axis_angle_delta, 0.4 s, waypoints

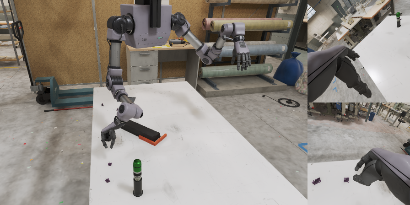R 376 -463 103, 30 -17 -94, -79 -60 -14, 4, tips 15 33 124, 22 60 126, 5 44 74, -11 40 66, -27 38 59. L 500 331 460, 0 1 -100, -87 50 0, 96, tips 15 12 123, 26 -105 124, 5 -106 125, -16 -106 122, -40 -102 103. Base. Camera 1269 -779 831, -74 50 -45, 55 84 2

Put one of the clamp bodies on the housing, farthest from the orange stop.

right position: -0.3 0.3 -6.2; rotation: 0.13 -0.24 -0.96 0.5; gripper: 0.3; thumb: 0.0 0.0 0.0; index: 0.1 0.0 0.0; middle: 0.0 0.0 0.0; ring: 0.0 0.0 0.0; little: 0.0 0.0 0.0
left position: 0.0 0.0 0.0
